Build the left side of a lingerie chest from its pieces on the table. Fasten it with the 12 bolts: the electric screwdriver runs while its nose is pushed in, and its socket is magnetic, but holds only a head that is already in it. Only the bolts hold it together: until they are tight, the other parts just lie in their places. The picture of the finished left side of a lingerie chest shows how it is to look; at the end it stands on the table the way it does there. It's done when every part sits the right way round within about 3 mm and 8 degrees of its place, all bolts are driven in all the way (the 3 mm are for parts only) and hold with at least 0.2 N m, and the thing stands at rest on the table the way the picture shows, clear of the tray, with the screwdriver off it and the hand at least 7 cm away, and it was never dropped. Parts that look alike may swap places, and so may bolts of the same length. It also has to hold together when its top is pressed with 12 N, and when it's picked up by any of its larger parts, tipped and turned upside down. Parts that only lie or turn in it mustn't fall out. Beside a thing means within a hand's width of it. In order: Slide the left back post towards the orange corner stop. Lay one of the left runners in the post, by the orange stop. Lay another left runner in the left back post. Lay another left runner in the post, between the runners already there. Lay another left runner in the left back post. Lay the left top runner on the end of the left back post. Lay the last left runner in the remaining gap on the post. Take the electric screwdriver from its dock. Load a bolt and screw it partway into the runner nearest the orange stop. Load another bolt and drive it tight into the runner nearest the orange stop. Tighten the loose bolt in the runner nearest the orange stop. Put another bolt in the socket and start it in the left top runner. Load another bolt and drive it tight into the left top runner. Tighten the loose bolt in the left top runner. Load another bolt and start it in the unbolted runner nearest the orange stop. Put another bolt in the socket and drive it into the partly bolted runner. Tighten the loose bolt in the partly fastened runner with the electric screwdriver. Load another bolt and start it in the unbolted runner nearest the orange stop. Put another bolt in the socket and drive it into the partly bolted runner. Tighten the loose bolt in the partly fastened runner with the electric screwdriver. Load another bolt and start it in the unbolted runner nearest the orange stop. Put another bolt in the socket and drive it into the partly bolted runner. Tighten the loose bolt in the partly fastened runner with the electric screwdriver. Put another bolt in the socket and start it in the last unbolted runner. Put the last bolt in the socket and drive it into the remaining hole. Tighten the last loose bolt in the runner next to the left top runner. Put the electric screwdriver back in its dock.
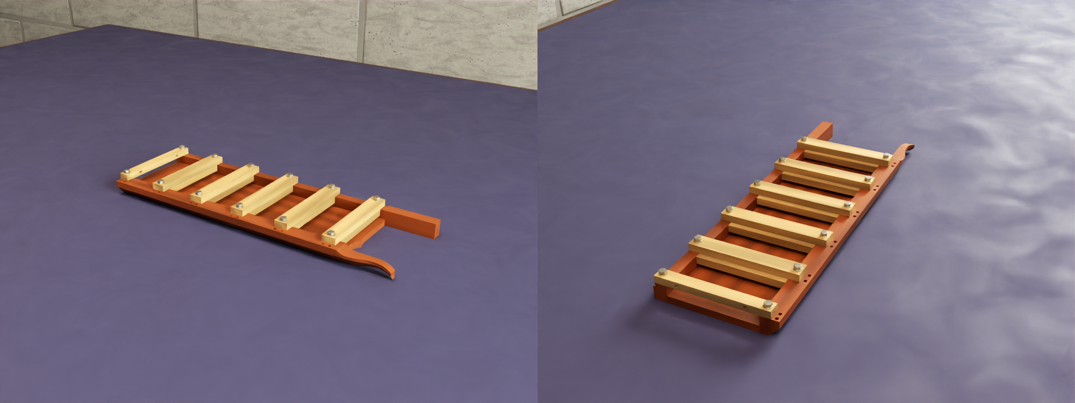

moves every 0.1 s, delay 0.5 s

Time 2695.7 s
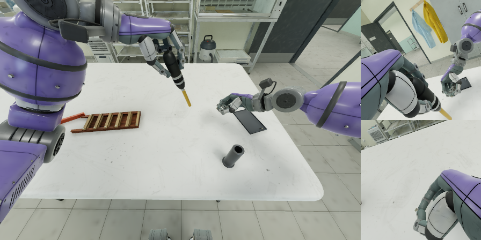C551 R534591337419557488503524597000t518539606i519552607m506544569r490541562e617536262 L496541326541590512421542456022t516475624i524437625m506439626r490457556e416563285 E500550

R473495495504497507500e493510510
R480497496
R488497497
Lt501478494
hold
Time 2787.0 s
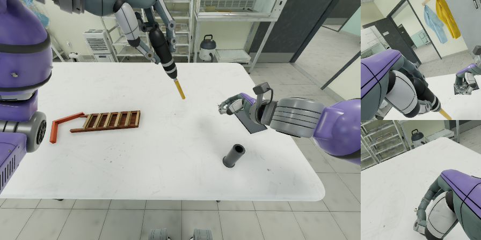C551 R535580330430564531549511587000t518538606i519551608m507543569r490541562e620541254 L491528320539590519427542446022t515475624i524438625m507439626r490457556e411554286 E500550

R475495499510485504500
R476495498509486504500 Lt502478493
R478496498508487504500
R480496499507488504500
R484498500506490503500 Lt502478494
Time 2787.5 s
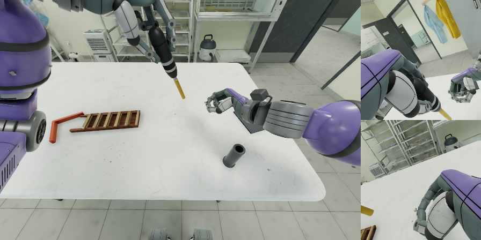C551 R523570328418554521523497597000t518538606i519551608m507543569r490541562e620538255 L494522319539590518426542447022t515475624i524438625m507439626r490457556e414548287 E500550

R485498500504494502500e493504509
R485499501 Lt501478494
R489499501
R495500500
hold
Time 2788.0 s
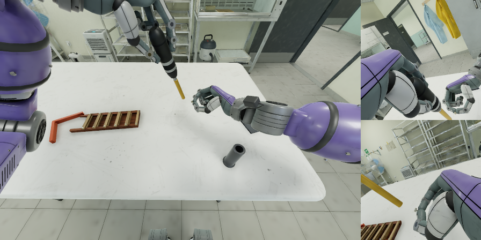C551 R511567327412546508501484599000t518538606i519551608m507543569r490541562e617542260 L494522319539590518426542447022t516475624i524437625m507439626r490457556e414548287 E500550

hold
hold
hold
Ri500498499
Rt499501500
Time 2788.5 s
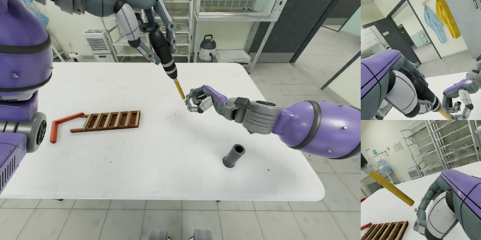C551 R504573328411545506498482598000t518538606i519551608m507543569r490541562e613549265 L491528320539590519427542446022t516475624i524437625m507439626r490457556e411554286 E500550

hold
hold
hold
Lt500478493
hold
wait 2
